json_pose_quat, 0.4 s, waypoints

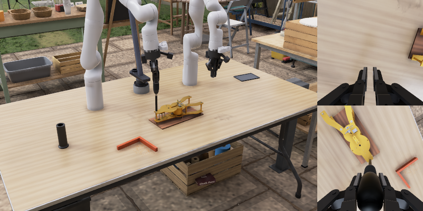R 416 -143 260, 6 10 -99, 87 -50 0, 34. L 338 286 171, 0 0 -100, 20 -98 0, 11. Camera 1775 -952 876, -77 47 -44, 52 85 -1
{"right": {"position": [0.416, -0.143, 0.260], "rotation": [0.029, -0.865, -0.499, -0.054], "gripper": 0.034}, "left": {"position": [0.338, 0.286, 0.171], "rotation": [0.002, 0.995, 0.099, 0.001], "gripper": 0.011}}

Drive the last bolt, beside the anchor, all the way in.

{"right": {"position": [0.417, -0.144, 0.262], "rotation": [0.029, -0.865, -0.499, -0.055], "gripper": 0.024}}
